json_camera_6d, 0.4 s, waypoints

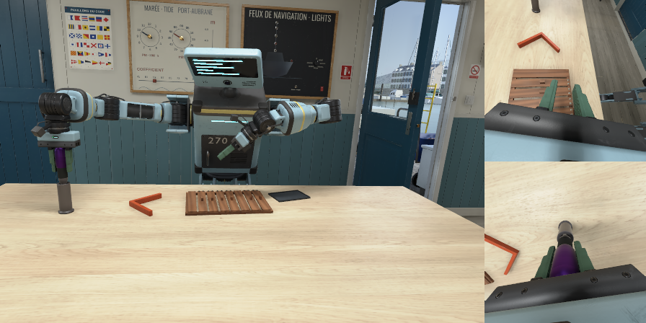R -594 21 1018, -4 97 23, -99 -1 -11, 34. L -78 -24 1195, -77 61 20, 8 -23 97, 30. Base. Camera 1194, 4 -97 -23
{"right": {"position": [-0.594, 0.021, 1.018], "rotation": [0.100, 0.235, -0.967, -0.994, -0.013, -0.107], "gripper": 0.034}, "left": {"position": [-0.078, -0.024, 1.195], "rotation": [-0.635, -0.763, -0.125, 0.080, -0.225, 0.971], "gripper": 0.030}, "base": [0.000, 0.000, 0.000]}

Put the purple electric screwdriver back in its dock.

{"right": {"position": [-0.594, 0.029, 1.022], "rotation": [0.101, 0.237, -0.966, -0.994, -0.014, -0.107], "gripper": 0.000}, "left": {"position": [-0.078, -0.023, 1.196], "rotation": [-0.633, -0.763, -0.128, 0.080, -0.229, 0.970], "gripper": 0.030}, "base": [0.000, 0.000, 0.000]}
